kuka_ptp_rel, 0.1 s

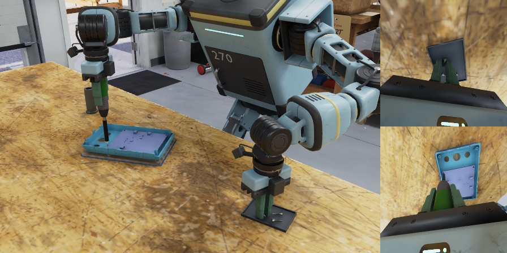R joints 120 12 -80 62 86 -100 -74, 621 -81 194, 0 0 -100, -84 -55 0, 34. L joints 98 63 -80 87 -99 80 -80, 523 440 15, 0 0 -100, -97 24 0, 11. Torso joints 371. Base. Camera 1156 832 597, -63 -64 -44, -71 71 -1

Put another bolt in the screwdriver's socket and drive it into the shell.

R: PTP_REL {A1 0.00, A2 -0.03, A3 -0.01, A4 -0.05, A5 0.00, A6 0.00, A7 -0.02}
R: GRIP(23.5)
L: PTP_REL {A1 0.01, A2 -0.08, A3 0.01, A4 -0.19, A5 0.02, A6 0.01, A7 -0.11}
L: GRIP(0.3)
